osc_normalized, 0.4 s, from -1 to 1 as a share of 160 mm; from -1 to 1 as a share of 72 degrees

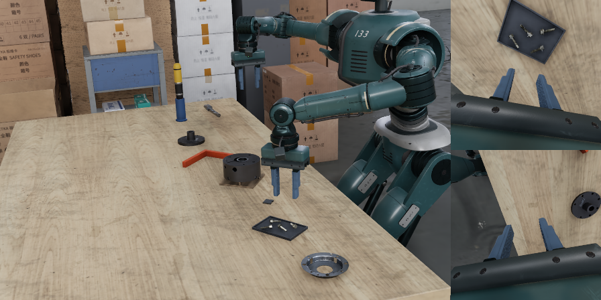R 368 -302 203, 0 0 -100, 100 0 0, 46. L 469 358 75, 0 0 -100, 76 -65 0, 40. Base. Camera 914 1644 660, -21 -92 -32, -97 24 -6

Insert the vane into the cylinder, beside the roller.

[0.000, 0.000, 0.000, 0.000, 0.000, 0.000, 0.16, 0.000, 0.000, 0.000, 0.000, 0.000, 0.000, 0.28, 0.088, -0.370, 0.000]
